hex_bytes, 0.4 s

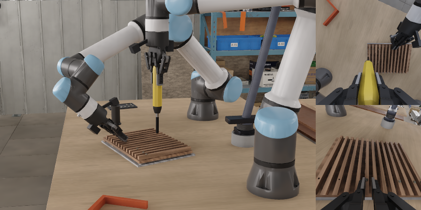R -138 476 1549, 67 69 27, 49 -14 -86, 12. L -4 241 1431, -1 100 1, -50 -1 87, 29. Camera 539, 0 23 97, 100 0 0

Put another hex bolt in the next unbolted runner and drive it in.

8BA7997638147E984DDAE8D5A5589D800800800C5F
